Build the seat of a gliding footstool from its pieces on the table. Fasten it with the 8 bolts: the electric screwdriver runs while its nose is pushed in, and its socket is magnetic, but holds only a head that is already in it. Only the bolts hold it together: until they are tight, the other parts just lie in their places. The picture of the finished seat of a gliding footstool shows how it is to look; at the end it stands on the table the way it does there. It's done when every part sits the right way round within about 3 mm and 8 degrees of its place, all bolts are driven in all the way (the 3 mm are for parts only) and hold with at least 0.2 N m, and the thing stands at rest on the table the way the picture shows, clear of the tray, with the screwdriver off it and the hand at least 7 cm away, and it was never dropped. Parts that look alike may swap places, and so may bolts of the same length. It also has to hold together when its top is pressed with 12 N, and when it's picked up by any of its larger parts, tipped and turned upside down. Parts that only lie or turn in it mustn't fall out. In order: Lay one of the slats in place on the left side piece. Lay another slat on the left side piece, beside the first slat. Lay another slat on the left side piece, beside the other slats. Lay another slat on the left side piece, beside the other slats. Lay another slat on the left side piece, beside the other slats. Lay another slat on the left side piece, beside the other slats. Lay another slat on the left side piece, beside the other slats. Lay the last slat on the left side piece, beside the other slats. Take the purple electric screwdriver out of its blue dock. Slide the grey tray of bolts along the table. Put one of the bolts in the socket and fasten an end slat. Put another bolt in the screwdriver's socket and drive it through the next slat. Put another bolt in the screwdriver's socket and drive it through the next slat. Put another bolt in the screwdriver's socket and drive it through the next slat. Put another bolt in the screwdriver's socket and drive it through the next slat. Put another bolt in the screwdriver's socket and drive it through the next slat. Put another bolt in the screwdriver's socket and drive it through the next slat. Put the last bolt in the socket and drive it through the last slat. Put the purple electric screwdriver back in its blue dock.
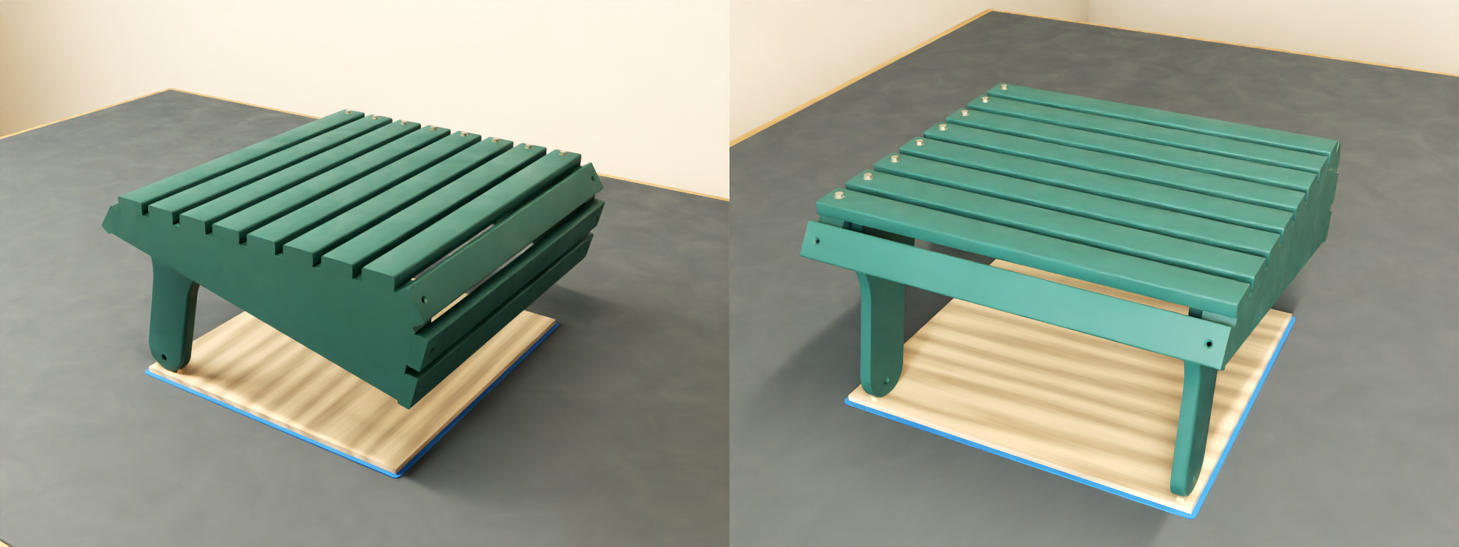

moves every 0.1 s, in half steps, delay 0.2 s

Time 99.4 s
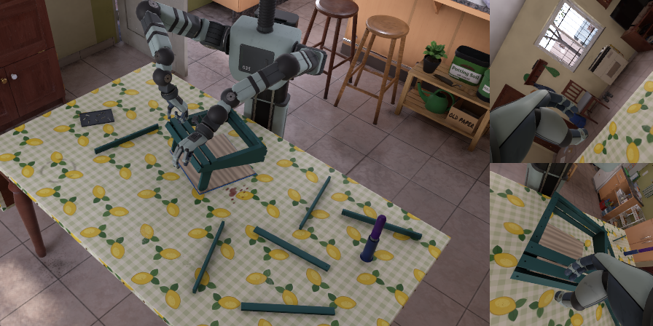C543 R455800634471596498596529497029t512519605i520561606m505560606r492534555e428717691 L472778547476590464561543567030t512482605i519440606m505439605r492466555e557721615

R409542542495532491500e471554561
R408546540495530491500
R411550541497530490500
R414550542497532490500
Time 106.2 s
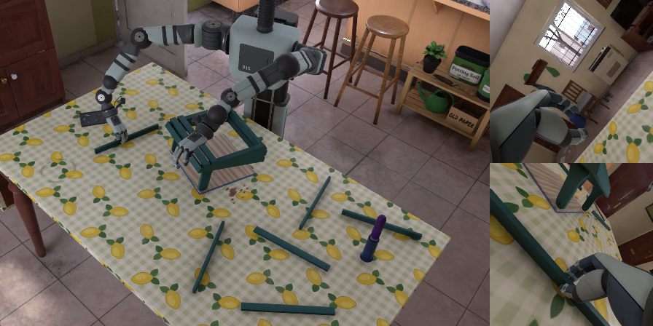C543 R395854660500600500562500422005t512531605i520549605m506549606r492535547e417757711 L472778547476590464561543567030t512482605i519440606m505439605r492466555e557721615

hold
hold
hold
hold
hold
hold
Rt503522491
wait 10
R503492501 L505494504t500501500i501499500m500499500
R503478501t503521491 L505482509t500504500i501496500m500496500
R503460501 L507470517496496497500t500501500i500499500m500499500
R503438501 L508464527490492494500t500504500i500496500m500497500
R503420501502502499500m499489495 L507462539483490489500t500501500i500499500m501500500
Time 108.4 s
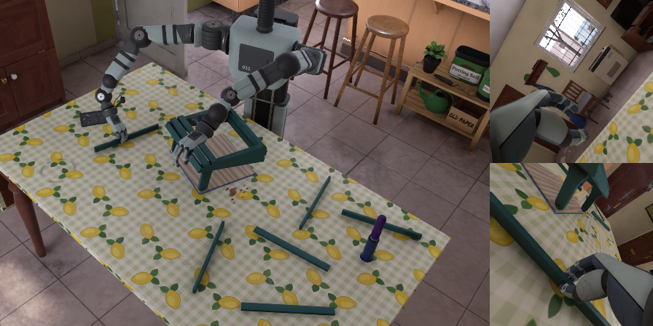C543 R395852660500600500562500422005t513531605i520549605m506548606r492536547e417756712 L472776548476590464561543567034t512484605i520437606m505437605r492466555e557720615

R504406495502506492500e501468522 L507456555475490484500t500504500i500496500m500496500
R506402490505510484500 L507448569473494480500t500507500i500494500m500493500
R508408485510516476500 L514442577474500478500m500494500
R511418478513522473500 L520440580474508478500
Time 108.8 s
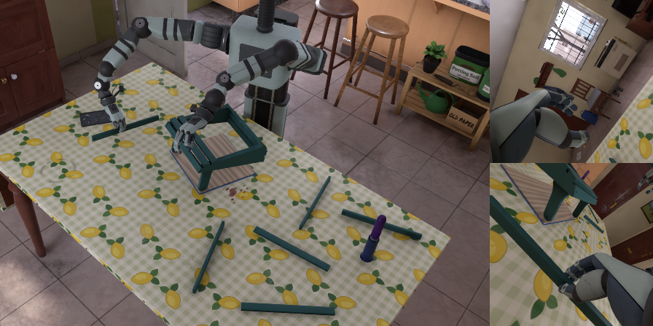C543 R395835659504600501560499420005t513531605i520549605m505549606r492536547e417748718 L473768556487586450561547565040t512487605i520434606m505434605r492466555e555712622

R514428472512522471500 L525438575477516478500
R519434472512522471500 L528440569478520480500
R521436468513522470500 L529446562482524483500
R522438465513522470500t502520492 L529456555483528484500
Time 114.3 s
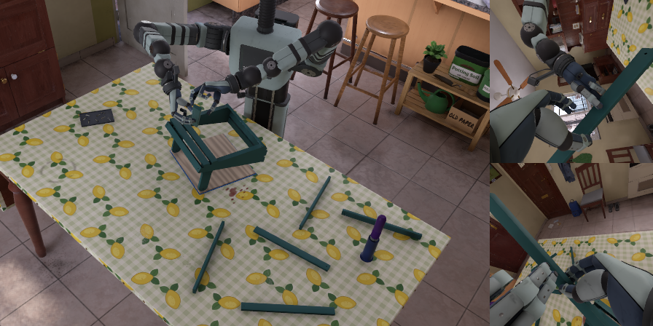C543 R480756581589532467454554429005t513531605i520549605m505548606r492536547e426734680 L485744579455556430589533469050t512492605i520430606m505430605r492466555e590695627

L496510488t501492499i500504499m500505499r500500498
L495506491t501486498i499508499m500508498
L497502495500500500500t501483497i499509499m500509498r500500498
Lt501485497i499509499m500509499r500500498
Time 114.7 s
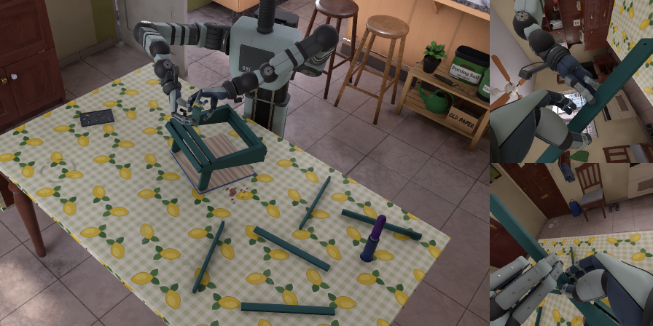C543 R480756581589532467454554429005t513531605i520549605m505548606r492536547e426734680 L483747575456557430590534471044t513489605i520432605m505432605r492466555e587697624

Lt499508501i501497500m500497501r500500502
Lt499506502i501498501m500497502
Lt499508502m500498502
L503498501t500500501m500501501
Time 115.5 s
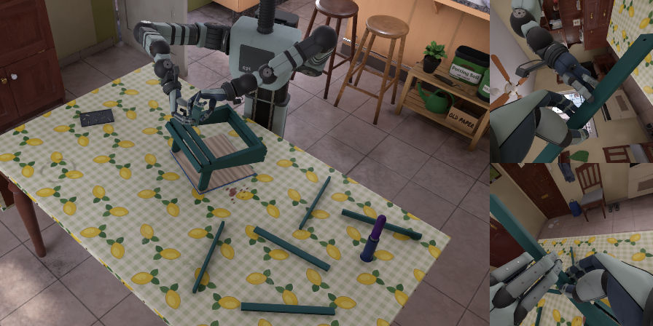C543 R480756581589532467454554429005t513531605i520549605m505548606r492536547e426734680 L483747574456557430590534471031t513482605i520439605m505439606r492466555e586698623

Ri498489496 Lt500497499i500502500m500502499
Lt501490497i499504499m500505498r500500499
Lt501483495i499507498m499507497r500500498
Lt501482494i499508497m499509496
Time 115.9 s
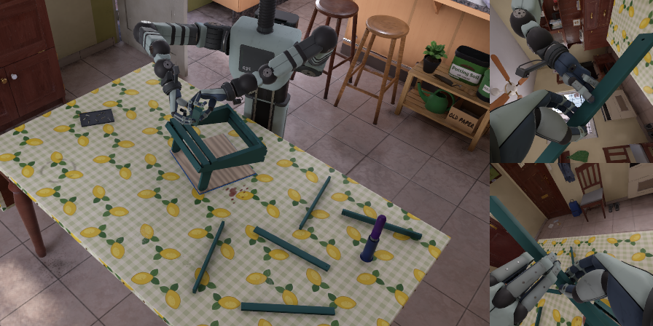C543 R480756581589532467454554429005t512531605i520549605m505548606r492536547e426734680 L482747574456557430590534471023t513479605i520443606m506443606r492466555e586698623

Lt501482494i499509497m499510496r500500498
Li499509498r500500498
Lm500509497r500500498
Lr500500498
Lr500500498
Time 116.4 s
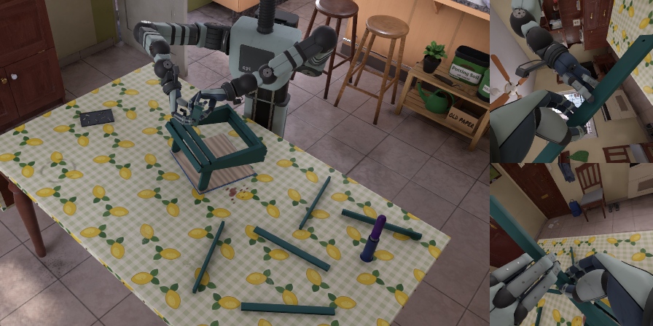C543 R480756581589532467454554429005t512531605i521549605m505548606r492536547e426734680 L483747574456557430590534471021t513477604i520443605m505444605r492466553e586698623

Ri497489495 Lr500500498
Lr500500498
Rt502520492m500490496 Lr500499498
Lr500499498
hold
Rt501512496i499493498m499494498 Lr500499499
Rt500502499i500499499m499499499
Rt500499500i500501500m500500499 Lt502483495
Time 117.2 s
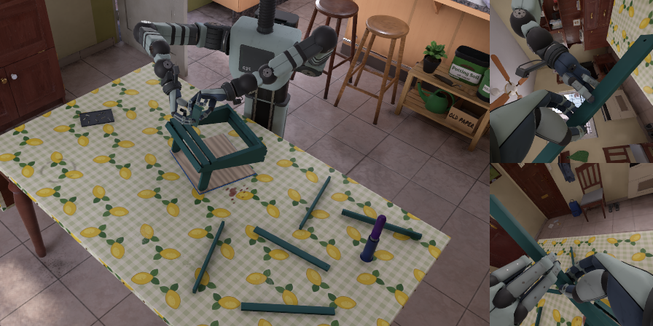C543 R480756581589532467454554429005t512531605i519549605m506548606r492536547e426734680 L482747574456557430590534471021t513477604i520443605m505443605r492465548e586698623

Rm500501500
Rt500499500i500501500m500501500
Rm500501500
Rt500496500i500504500m500504500
Rt500493500i500507500m500508499r500499503
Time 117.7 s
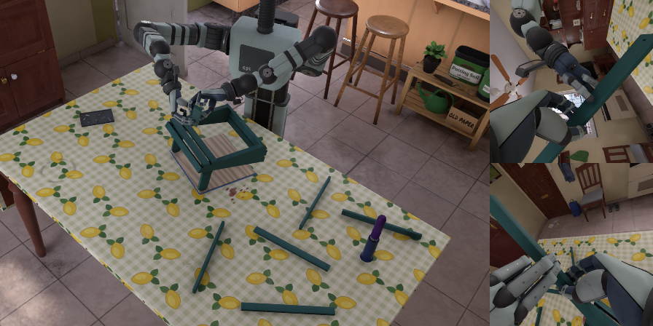C543 R480756581589532467454554429009t512529605i519551605m505550606r492536547e426734680 L483747574456557430590534472021t513477604i520443605m505443605r492464547e586698623

Rt500493500i500508500r500498505
Ri500504500m500504499r500498506
Rt501498500m500501500r500499505
Ri500499500
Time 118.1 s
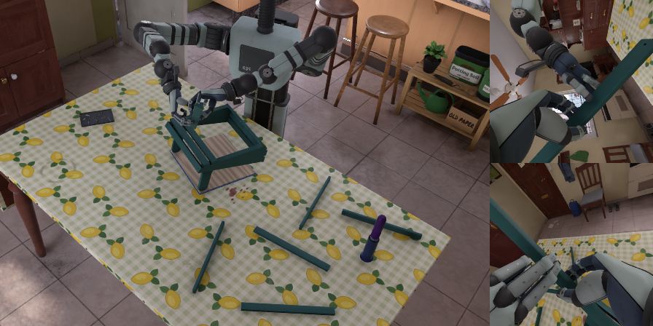C543 R480756581589532467454554429022t512523605i519557605m505557605r492535549e426734680 L483747574456557430590534472021t513477604i520443606m505443605r492464547e586698623

R500496504r500500502
R492494507 Lt501483495
R482490509
R473486512
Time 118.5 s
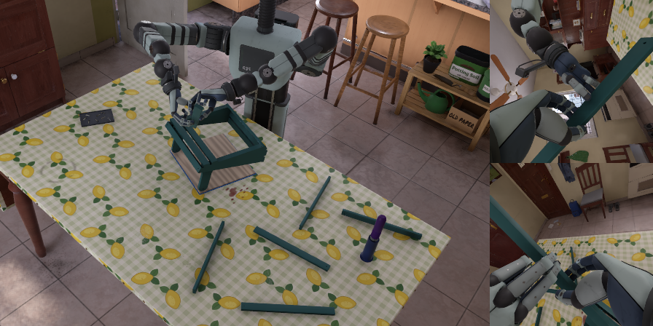C543 R479756581589532467454554429024t513521605i519558605m505558605r492533554e426734681 L483747574456557430590534472021t513477604i520443606m505443605r492464547e586698623

R469484514
R469486514
R476490511
R488494507
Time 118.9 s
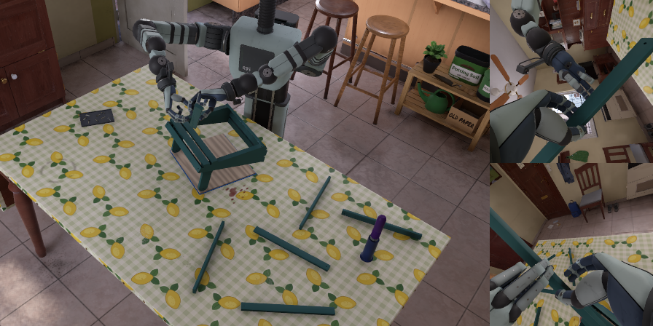C543 R474753583589532467454554429024t513521605i519558605m505558605r492533555e425733684 L482747574456557430590534471021t513477604i520443606m505443605r492464547e586698623

Li499509497
hold
hold
hold
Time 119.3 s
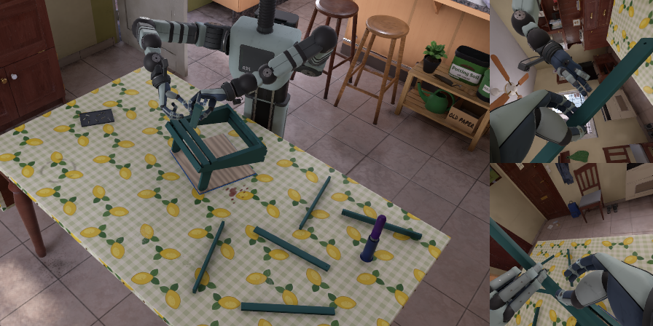C543 R470752585589532467454554429024t513521605i519558605m505558605r492533555e424733686 L482747574456557430590534471021t513477604i520443605m505444605r492464547e586698623

hold
hold
hold
hold
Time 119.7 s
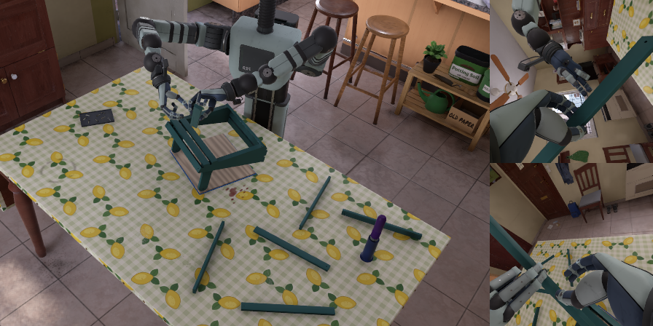C543 R470752585589532467454554429024t513521605i519558605m505558605r492533555e424733686 L482747574456557430590534471021t513477604i520444605m505444605r492464547e586698623

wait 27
R499496503 L503502505
R487494509501498502500 L503512514504496503500
R475492516502498508500 L505522522508492507500
R473492517504496516500 L504528529512486509500
R479496516507494526500 L504536537516482512500
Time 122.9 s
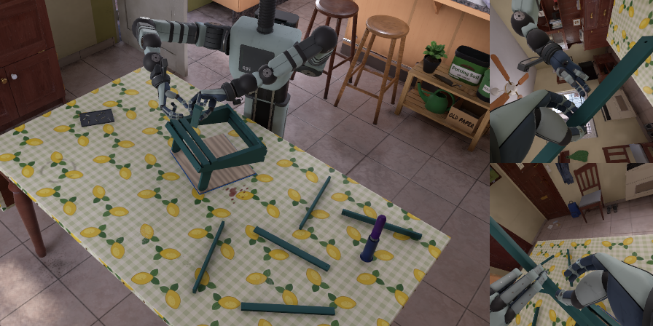C543 R469752585589533467454554429024t513521605i519558605m505558605r492533555e424732686 L483749575457557430590535473021t513477604i520444605m505444605r492464547e586698623

R487504514510492531500 L503548548520480516500e483512484
R490510515512492535500e518470479 L504560559526478518500
R491516516511490537500 L508570566527480517500
R490522519511488537500 L509576575528482514500
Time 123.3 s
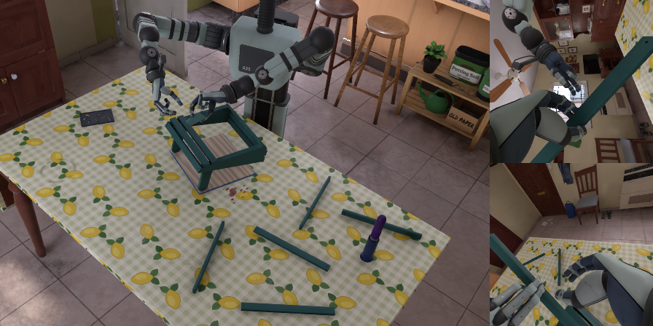C543 R464752588583548473449549430024t513521605i519558605m505558605r492533555e426727686 L483757582460561432589545488021t513477604i520444605m505444605r492464547e584699622

R492526523510486535500 L509576577528486514500
R494530526508484536500 L511574576529488512500
R495538525507484535500 L517574575531490511500e466546475
R496542527507484535500 L522574574533492510500
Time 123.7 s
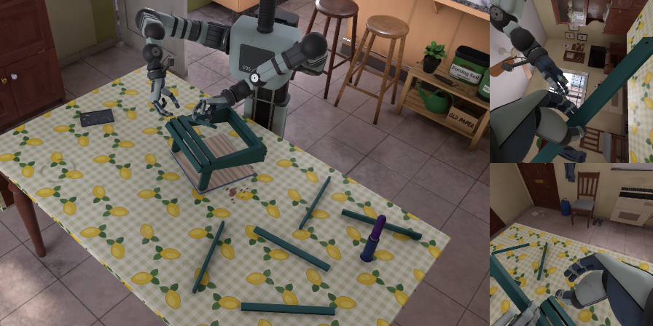C543 R460757592570570484443541429024t513521605i519558605m505558605r492533555e429721684 L484773597461570440583555509021t512477604i520444605m505444605r492464547e577703619

R496544527506482536500 L525572573536494508500
R497542529503480535500 L524568569537494505500
R499544528503480535500 L522560561538496502500
R499546528502480533500 L516552551534500500500
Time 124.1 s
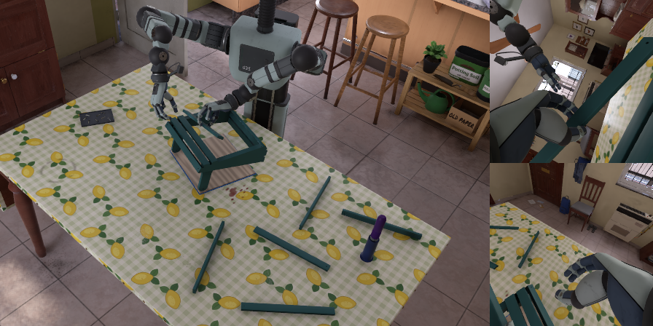C543 R458767598551586495443529423024t513521605i519558605m505558605r492533555e430720684 L488789613459580456578556528021t512477604i520444605m505444605r492464547e571713614

R501546527502480533500 L515542537533502498500
R499546528499480532500 L512538526528502496500e517530482
R501542527496480531500 L507540517517502498500
R500538525496480527500 L505542509509500500500
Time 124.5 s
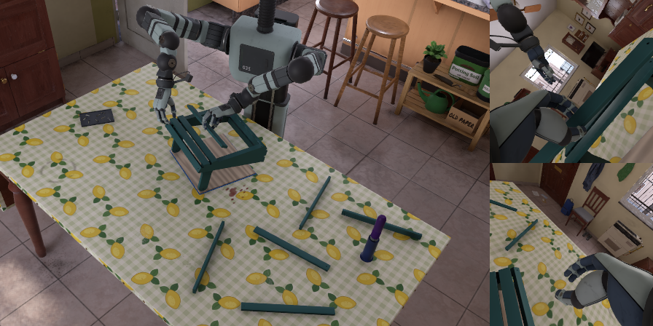C543 R457777604529596502449517416024t513521605i519558605m505558605r492533555e430720684 L491801624459588477578547542021t512477604i520444605m505444605r492464547e569721610

R500530521497484524500 L503536505504500500500
R498524517497486520500 L502524504
R498524517497490515500e491516500 L501510502
R498522517497494511500 L503502501t502482495
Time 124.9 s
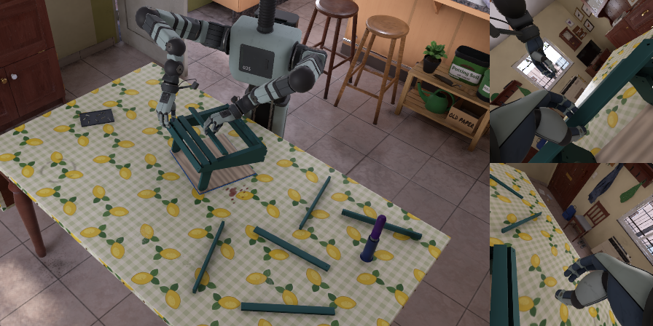C543 R455785608509600502459506409024t513521605i519558605m505558605r492533555e429721685 L492809626460590485578542545021t512477604i520444605m505444605r492464547e570728607

R499512512498496505500
hold
hold
hold
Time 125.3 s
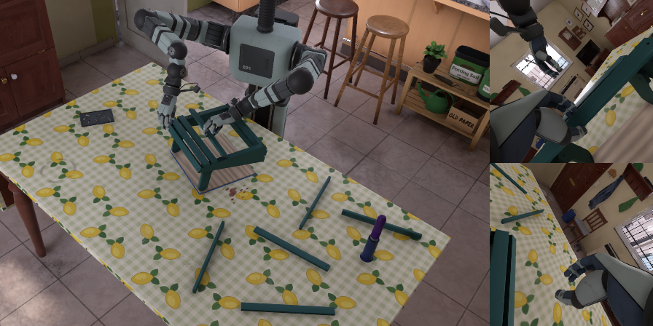C543 R454790611500600501464501407024t513521605i519558605m505558605r492533555e427723686 L492811626460590485579542545021t512477605i520444605m505444605r492464547e569729607

hold
R503498501
hold
hold
Li498509498
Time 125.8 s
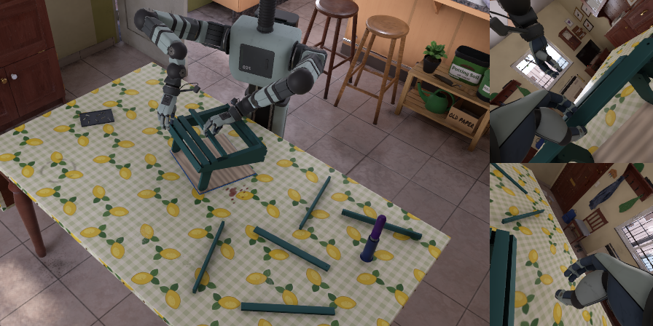C543 R454790611501600501464501407024t513521605i519558605m505558605r492533555e427723686 L492811626460590485579542545021t512477605i520444605m505444605r492464547e569729607

hold
hold
hold
hold
hold
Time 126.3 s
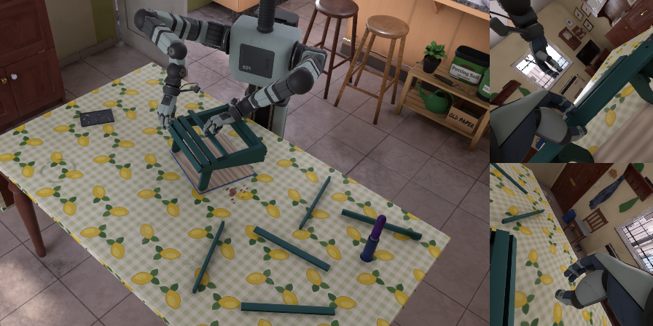C543 R454790611501600501464501407024t513521605i519558605m505558605r492533555e427723686 L492811626460590485579542545021t512477605i519444605m505444605r492464547e569729607

hold
hold
hold
hold
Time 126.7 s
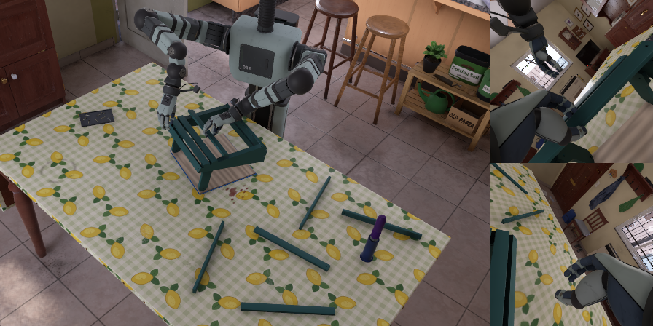C543 R454790611501600501464501407024t513521605i519558605m505558605r492533555e427723686 L492811626460590485579542545021t512477605i519444605m505444605r492464547e569729607

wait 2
L499502503
L497508504499500498500
L497514504
L498512501
L500510500
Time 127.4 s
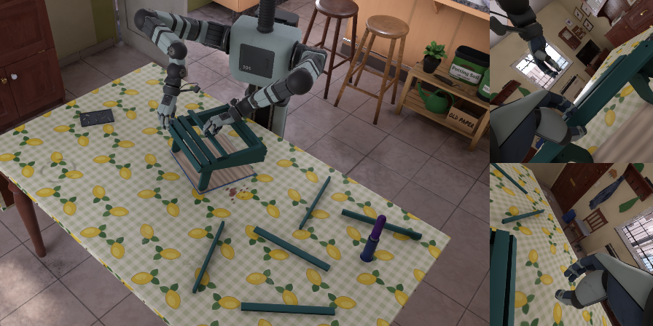C543 R454790611501600501464501407024t513521605i519558605m505558605r492533555e427723686 L492812626460591485579542545021t512477605i519444605m505444605r492464547e568730607

L500506500
L501504502
L498502501
L497502499
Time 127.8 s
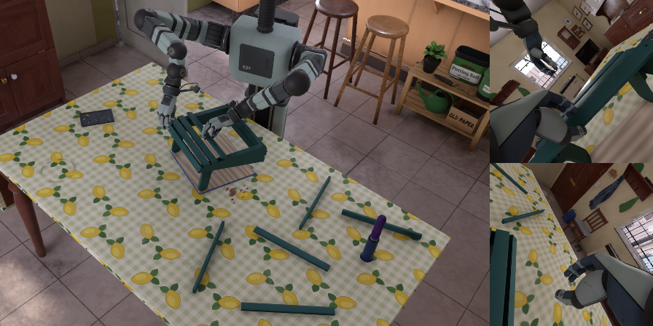C543 R454790611501600501464501407024t513521605i519558605m505558605r492533555e427723686 L491814626461591485579542545021t512477605i519444605m505444605r492464547e567732607

L495500498
L494500497
L494502497
hold
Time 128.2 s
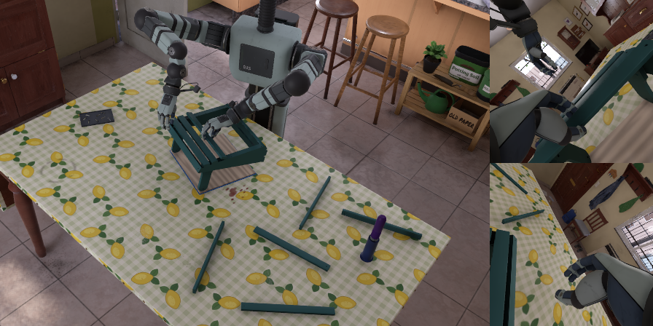C543 R454790611501600501464501407024t513521605i519558605m505558605r492533555e427723686 L490815626461591485579542545021t512477605i519444605m505444605r492464547e566732607

L498500501m500508497
hold
hold
hold
